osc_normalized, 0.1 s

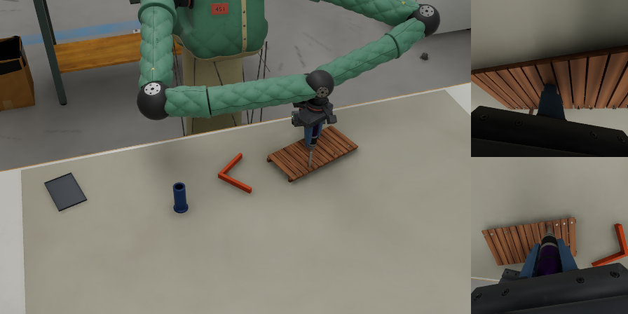R 729 109 161, 0 0 -100, 38 -92 0, 29. L 630 150 37, 42 -6 -90, 15 99 0, 0. Base. Camera 1988 -551 1357, -70 22 -68, 29 96 1

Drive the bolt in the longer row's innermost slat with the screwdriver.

[-0.014, 0.022, 0.053, 0.000, 0.000, 0.000, 0.65, -0.001, -0.001, 0.008, 0.000, 0.000, 0.000, 1.00, 0.000, 0.000, 0.000]
